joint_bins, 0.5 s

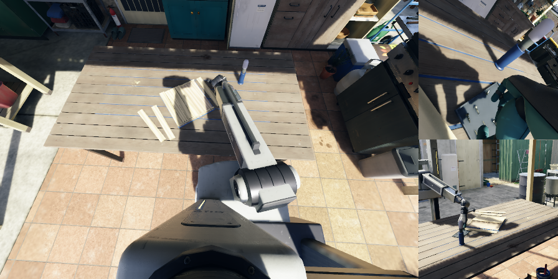R joints -13 72 140 -34 -59 68, 697 75 31, -9 0 -100, 74 -67 -7, 25, tips 16 17 106, 16 79 105, 7 36 86, -8 31 78, -18 32 70. Torso joints 690. Base. Camera 10 173 884, 36 1 -93, 3 -100 0

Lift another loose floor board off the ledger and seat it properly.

110 128 148 126 148 207 70 128 128 128 128 128 128 128 128 128 128 128 128 128 128 128 128 128 128 128
